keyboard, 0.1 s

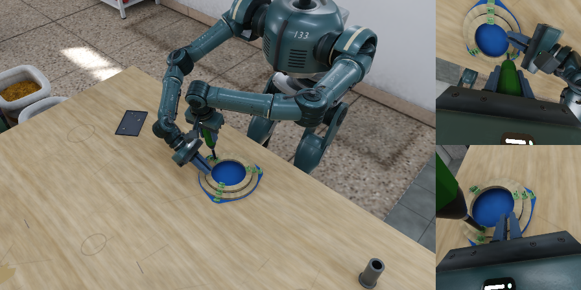R -67 949 809, 67 64 -36, -48 0 -88, 7. L -54 812 835, 9 97 21, -87 -2 49, 33. Base. Camera 1759, -2 72 70, 100 3 0

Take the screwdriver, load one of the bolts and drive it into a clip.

L> f2 x33
